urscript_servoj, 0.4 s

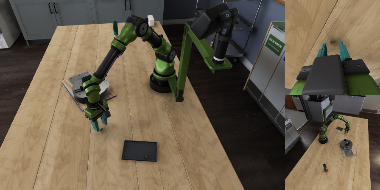R joints -41 41 -2 88 -12 60 66, 366 313 41, -2 2 -100, -71 -70 0, 41. Camera 250 957 765, -9 -75 -65, -99 13 0
servoj([-0.7239, 0.7133, -0.0434, 1.5380, -0.2031, 1.0454, 1.1533])
rq_move(144)

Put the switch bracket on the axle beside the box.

servoj([-0.7498, 0.7153, -0.0605, 1.5457, -0.2208, 1.0273, 1.1861])
